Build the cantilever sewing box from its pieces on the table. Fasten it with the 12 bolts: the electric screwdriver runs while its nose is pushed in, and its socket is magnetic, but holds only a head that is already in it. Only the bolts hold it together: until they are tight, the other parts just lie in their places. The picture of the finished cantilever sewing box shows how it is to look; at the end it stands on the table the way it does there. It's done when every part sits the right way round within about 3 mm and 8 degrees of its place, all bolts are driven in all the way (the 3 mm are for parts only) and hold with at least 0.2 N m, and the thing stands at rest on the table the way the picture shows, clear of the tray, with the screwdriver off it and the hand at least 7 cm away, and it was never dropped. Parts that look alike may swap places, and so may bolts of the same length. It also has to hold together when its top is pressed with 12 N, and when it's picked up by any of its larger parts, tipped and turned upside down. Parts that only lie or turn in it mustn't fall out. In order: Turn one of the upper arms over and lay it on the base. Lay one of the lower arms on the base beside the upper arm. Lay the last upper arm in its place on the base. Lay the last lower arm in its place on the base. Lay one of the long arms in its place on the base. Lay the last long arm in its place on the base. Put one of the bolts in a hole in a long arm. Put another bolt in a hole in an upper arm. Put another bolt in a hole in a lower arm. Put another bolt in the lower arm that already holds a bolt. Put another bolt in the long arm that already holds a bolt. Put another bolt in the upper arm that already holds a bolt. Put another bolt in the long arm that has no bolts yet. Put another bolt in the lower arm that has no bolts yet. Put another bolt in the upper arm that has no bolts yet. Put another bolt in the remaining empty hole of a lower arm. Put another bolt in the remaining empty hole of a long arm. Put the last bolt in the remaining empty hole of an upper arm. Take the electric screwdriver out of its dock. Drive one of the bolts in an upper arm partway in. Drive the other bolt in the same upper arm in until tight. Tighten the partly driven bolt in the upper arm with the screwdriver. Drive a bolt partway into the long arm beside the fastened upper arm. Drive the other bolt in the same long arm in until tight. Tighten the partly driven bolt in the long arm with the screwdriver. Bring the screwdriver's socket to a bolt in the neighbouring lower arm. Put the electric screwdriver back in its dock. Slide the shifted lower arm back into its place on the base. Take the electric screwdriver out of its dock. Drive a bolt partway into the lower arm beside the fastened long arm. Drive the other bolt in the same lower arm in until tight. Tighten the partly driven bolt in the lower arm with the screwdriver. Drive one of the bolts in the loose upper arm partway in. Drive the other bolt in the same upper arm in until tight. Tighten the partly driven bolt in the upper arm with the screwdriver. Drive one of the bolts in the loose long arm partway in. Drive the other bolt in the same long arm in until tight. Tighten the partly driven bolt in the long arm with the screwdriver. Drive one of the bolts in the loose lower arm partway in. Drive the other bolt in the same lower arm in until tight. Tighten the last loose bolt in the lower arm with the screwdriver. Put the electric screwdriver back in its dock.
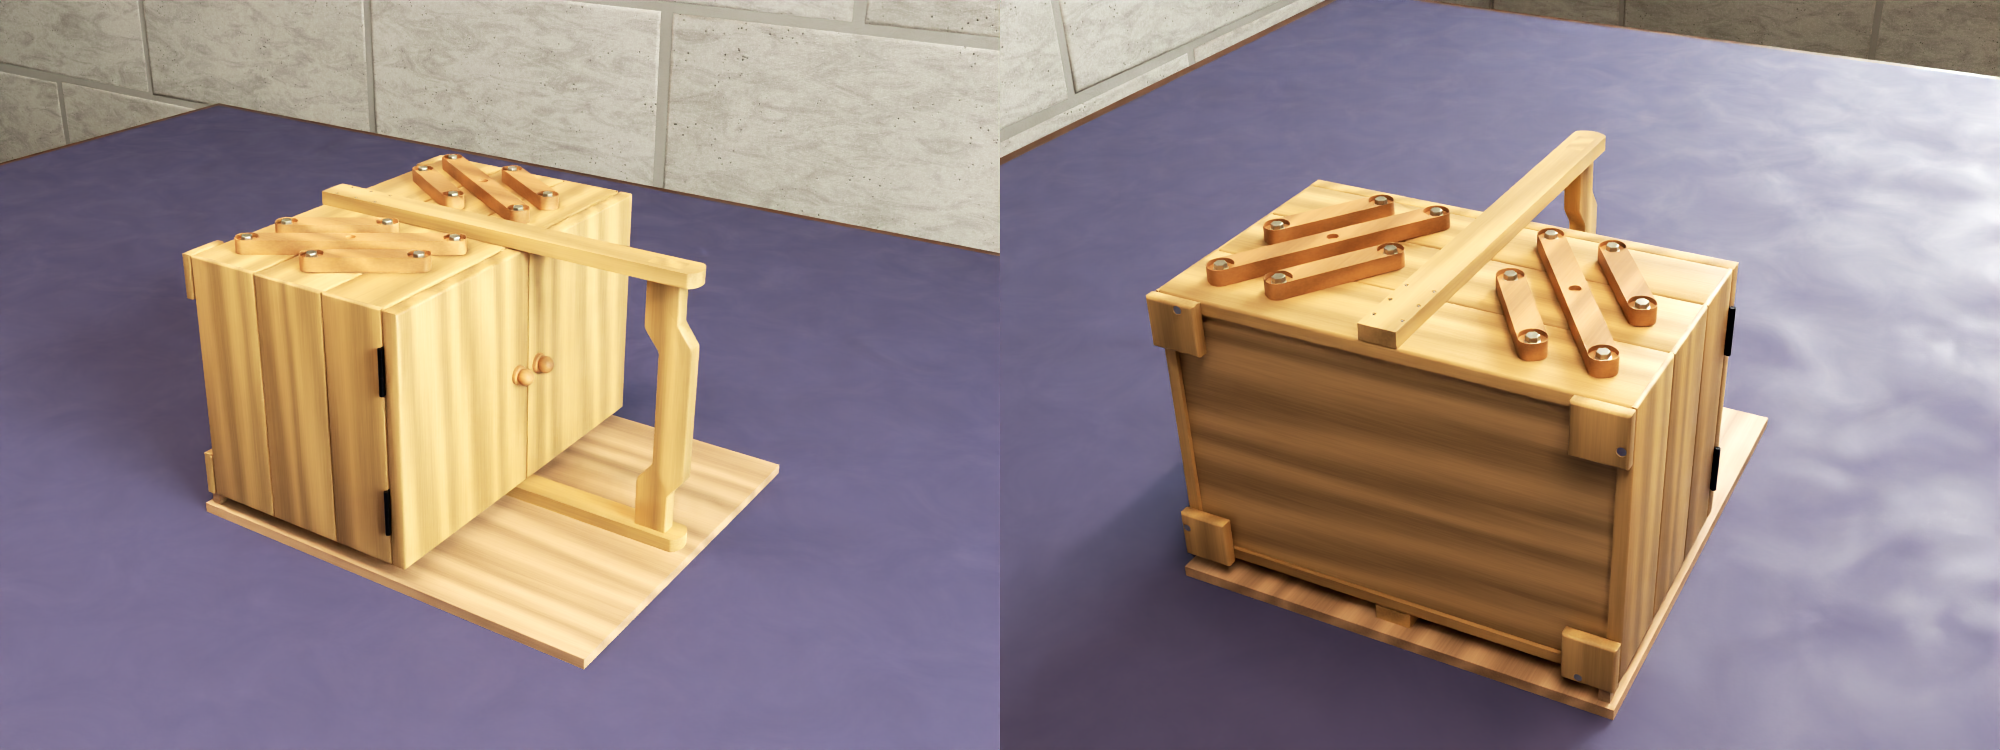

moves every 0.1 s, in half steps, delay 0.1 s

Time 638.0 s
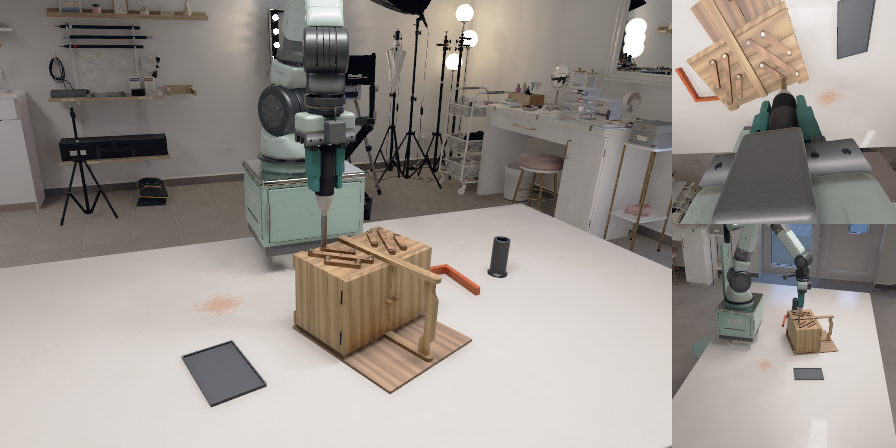C520 R492565466501600500413501451035e485453527

R500506500
hold
hold
hold
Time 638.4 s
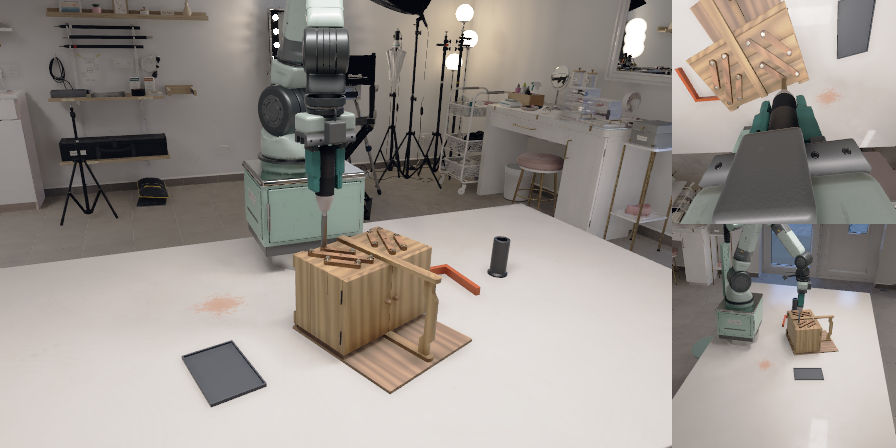C520 R492565466501600500413501451035e485453527

hold
hold
R498508500
hold
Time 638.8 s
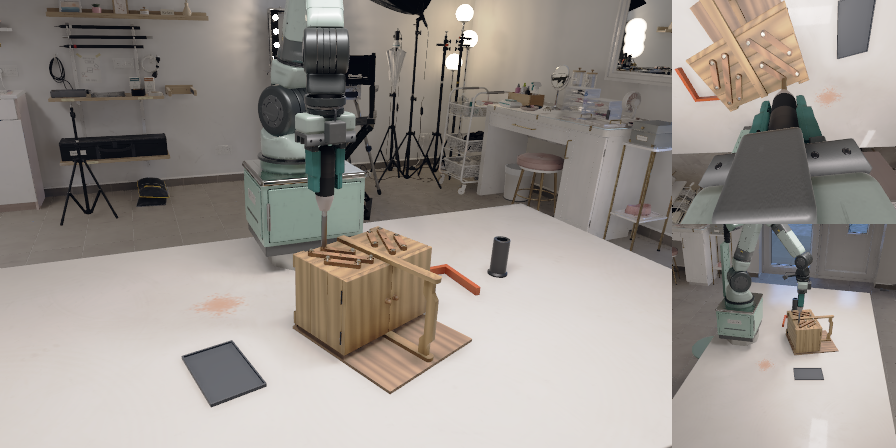C520 R492565466501600500413501451035e485453527

hold
hold
hold
hold
